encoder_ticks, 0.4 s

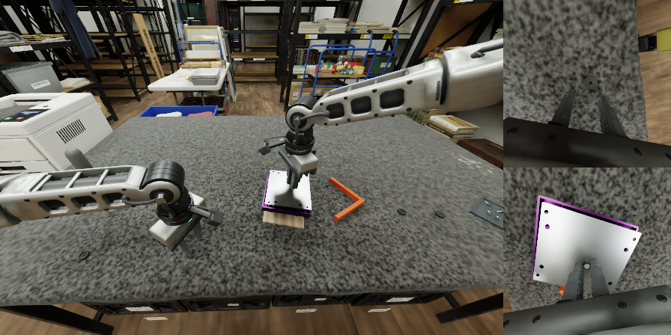R joints 114 24 -126 93 -70 66 -50, 478 -131 106, 3 -4 -100, 96 30 1, 12. L joints 76 45 -91 123 -105 87 -41, 343 141 39, 0 0 -100, -87 49 0, 36. Torso joints 332. Base. Camera 126 -3 456, 77 -2 -64, -3 -100 0
3346,2327,612,3104,1246,2802,1479,12,2908,2561,1018,3452,858,3033,1586,36,332,0,0,2048

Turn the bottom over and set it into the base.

3341,2325,608,3112,1236,2792,1491,0,2908,2561,1018,3452,858,3033,1586,36,332,0,0,2048
